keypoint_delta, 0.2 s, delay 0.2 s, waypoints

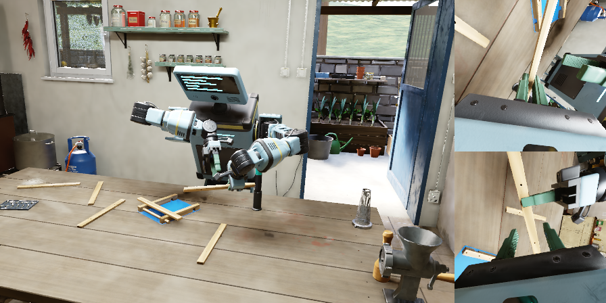R -32 473 1416, 20 71 -68, 20 -71 -68, 52. L 28 521 1378, -19 71 68, -19 -70 69, 9. Base. Camera 691, 1 26 97, 100 -3 0

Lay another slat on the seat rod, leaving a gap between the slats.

R500500500 L498500501500507494497494507 B499500500
